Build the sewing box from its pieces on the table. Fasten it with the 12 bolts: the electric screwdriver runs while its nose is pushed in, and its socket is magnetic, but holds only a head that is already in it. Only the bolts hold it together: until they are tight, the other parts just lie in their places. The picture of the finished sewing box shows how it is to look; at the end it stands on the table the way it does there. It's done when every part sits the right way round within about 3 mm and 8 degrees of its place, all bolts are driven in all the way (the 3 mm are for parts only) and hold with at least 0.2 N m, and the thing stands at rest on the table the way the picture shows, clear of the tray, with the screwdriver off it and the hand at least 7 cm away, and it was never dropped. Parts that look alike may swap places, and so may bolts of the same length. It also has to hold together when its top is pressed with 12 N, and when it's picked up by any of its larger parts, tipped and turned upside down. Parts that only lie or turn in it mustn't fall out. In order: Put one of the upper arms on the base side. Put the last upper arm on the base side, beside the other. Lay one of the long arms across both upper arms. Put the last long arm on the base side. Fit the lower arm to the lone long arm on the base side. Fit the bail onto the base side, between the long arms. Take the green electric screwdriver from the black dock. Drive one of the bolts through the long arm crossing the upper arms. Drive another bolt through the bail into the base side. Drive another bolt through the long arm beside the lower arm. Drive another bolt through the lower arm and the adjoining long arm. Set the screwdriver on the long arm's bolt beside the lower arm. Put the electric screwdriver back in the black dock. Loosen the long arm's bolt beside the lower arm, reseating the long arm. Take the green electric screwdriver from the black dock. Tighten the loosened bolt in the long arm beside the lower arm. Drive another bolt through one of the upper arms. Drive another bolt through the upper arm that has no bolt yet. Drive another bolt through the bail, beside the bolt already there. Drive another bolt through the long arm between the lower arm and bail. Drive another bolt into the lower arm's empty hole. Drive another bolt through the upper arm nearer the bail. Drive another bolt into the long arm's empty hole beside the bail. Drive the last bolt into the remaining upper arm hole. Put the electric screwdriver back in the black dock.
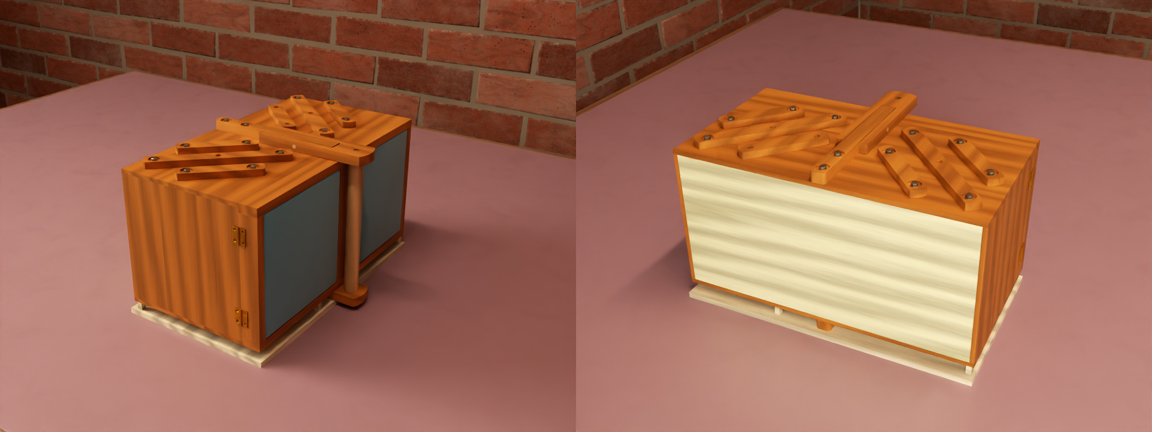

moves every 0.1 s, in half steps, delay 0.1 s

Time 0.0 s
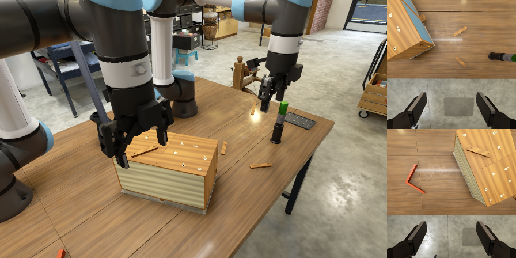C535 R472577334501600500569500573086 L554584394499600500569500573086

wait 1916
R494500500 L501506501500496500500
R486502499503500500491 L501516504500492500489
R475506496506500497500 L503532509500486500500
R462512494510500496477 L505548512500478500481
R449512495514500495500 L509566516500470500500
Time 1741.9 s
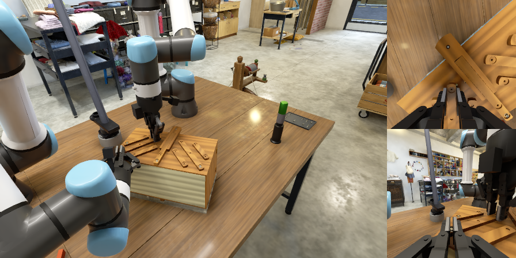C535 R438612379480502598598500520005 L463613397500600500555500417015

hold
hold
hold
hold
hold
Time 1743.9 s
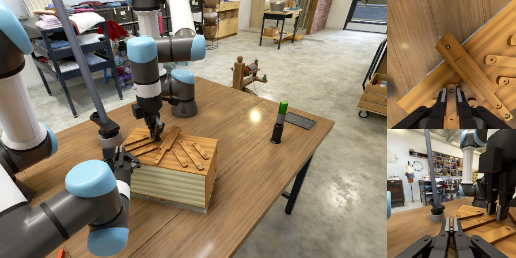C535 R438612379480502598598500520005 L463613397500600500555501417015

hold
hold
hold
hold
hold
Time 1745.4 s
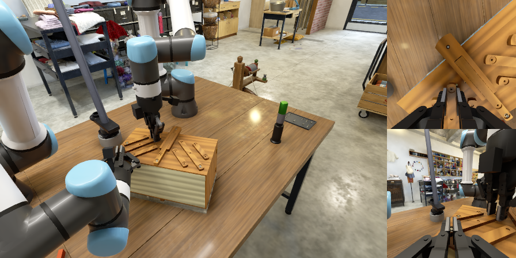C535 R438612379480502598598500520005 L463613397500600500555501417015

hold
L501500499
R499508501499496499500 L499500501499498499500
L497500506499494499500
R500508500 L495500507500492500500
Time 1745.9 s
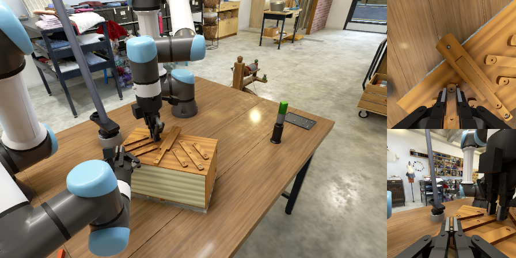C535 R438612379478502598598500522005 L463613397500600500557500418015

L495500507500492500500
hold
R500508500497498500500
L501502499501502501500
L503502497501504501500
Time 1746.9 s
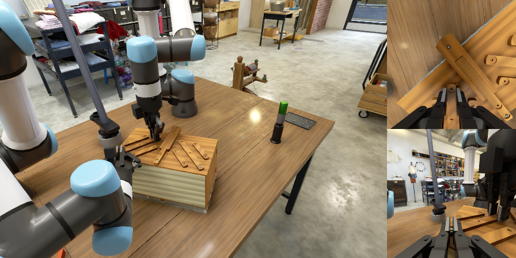C535 R438612379476501597597500524005 L463613397500600500556500417015

R500506500 L497502503500494500500
R500508500 L495502507500492500500
R500508500497498500500 L495502507500492500500
R503508500
hold
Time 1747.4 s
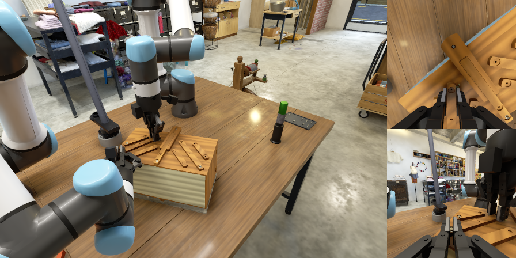C535 R438612379475501597597500525005 L462613398500600500559500419015

L501502499500502500500
R500508500497498497500 L503502497500506500500
L504502496500508500500
R501508501497498500500 L506502495500506500500
L504502496500504500500
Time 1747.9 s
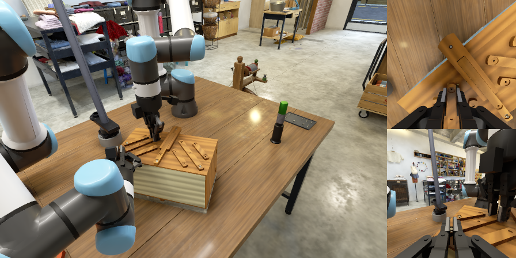C535 R438612379475501597597500525005 L462613397500600500557500418015

L501502499
L499502501500498500500
R500508500497496500500 L498502504500494500500
L495502507500492500500
L495502507500492500500
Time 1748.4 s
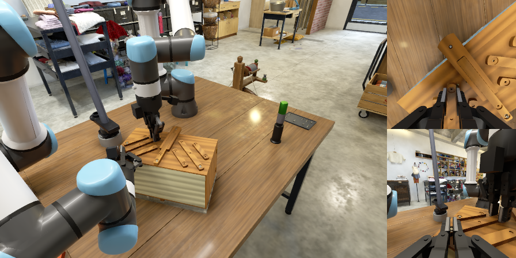C535 R438612379473501596596500527005 L462613398500600500558500418015

hold
hold
R500506500499498499500 L501502499503502500500
L503502497503506500500
L506502495500508500500
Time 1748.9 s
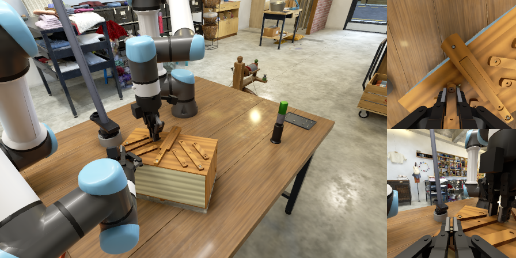C535 R438612379472501596596500528005 L462613398500600500558500419015

R500508500 L506502495500506500500
R500508500497498500500
hold
L500502503500498500500
L498502504500494500500
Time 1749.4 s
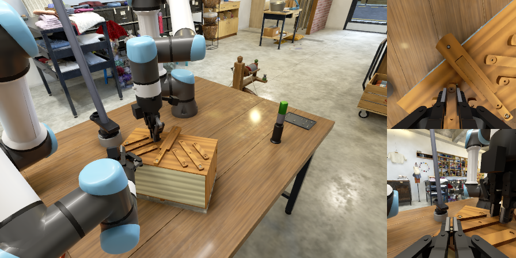C535 R438612379472501596596500528005 L463613397500600500556500417015

R500508500496496498500 L495502507500492500500
L495502507500492500500
hold
R500508500499498499500
L500502500500502500500
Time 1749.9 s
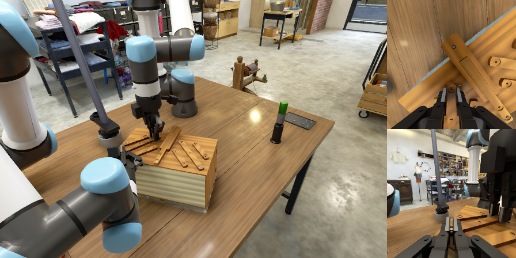C535 R438612379470502595595500530005 L462613398500600500559500420015

L503500497500506500500
L505502493500508500500
R500508500497496500500 L505502493500508500500
hold
hold
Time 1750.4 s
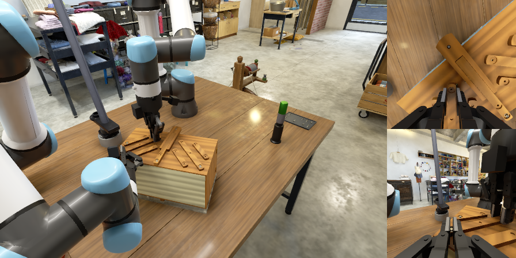C535 R438612379470502595595500530005 L463613397500600500556500417015

R501508501499496499500 L499500501500498500500
L497500503500494500500
R500508500499496499500 L497500506500492500500
L496500504500492500500
L497500503
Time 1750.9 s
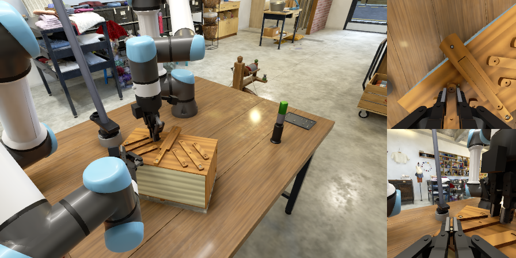C535 R438612379469502595595500531005 L462613398500600500559500419015

R500508500499496499500
L501500499500502500500
L502500496500506500500
R503508500 L505500493500508500500
R503508500499494499500 L503500494500506500500
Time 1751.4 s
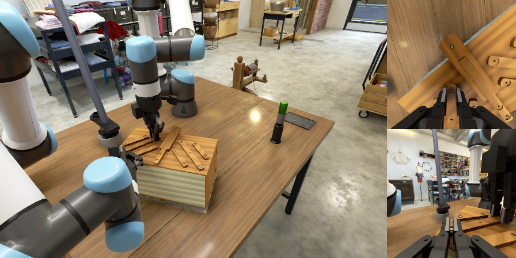C535 R438612379469502595595500531004 L462613398500600500557500418015

L502500496
R501508501
hold
hold
hold
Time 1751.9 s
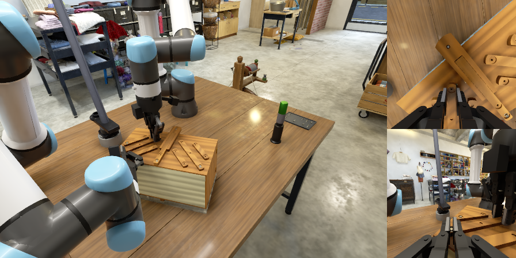C535 R438612379468502595595500532004 L463613397500600500556500417015

hold
hold
hold
hold
hold
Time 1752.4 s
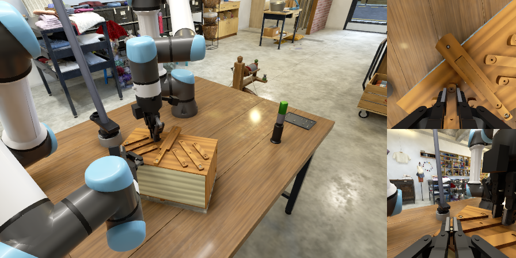C535 R438612379468502595595500532004 L463613397500600500556500417015

hold
hold
hold
hold
hold
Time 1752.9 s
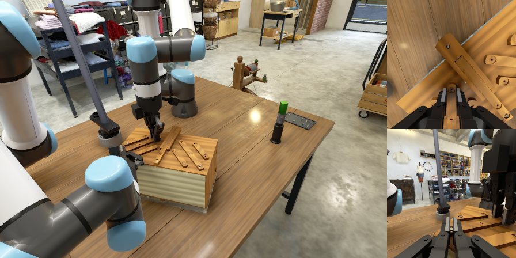C535 R438612379467502595595499533004 L463613397500600500556500417015

hold
hold
hold
hold
hold
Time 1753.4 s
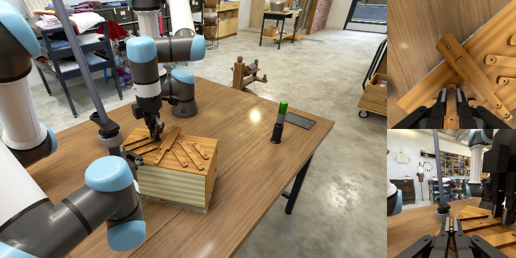C535 R438612379467502595595499533004 L463613397500600500556500417015

hold
hold
hold
hold
hold
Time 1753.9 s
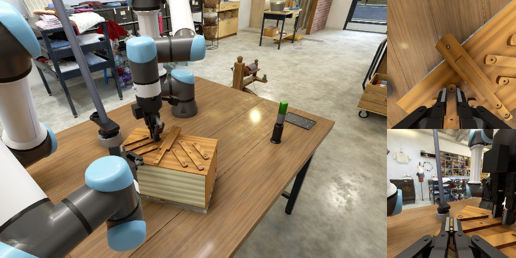C535 R438612379467502595595499533004 L463613397500600500556500417015

hold
hold
hold
hold
hold
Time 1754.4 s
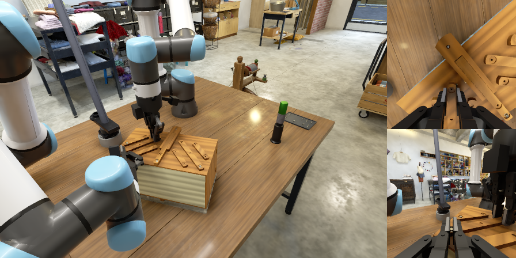C535 R438612379467502594595499533004 L463613397500600500556500417015

hold
hold
hold
hold
hold
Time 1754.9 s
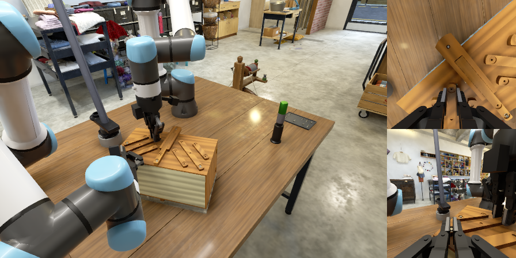C535 R438612379467502594594499533005 L463613397500600500556500417015

hold
hold
hold
hold
hold
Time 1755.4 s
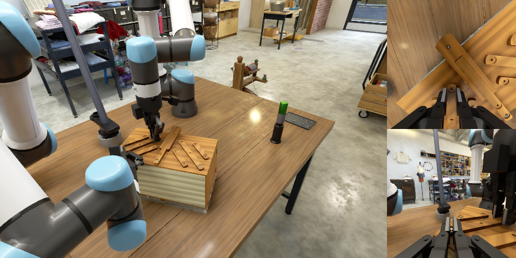C535 R438612379467502594594499533005 L463613397500600500556500417015

hold
hold
hold
hold
R501508501500498500500
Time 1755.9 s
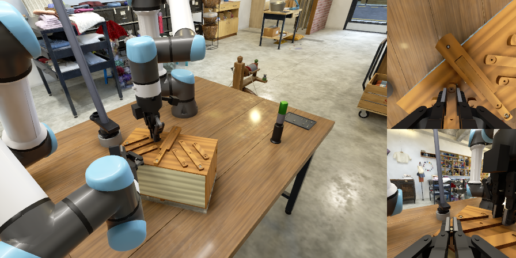C535 R438612379467502594594499533005 L463613397500600500556500417015

hold
hold
hold
hold
hold
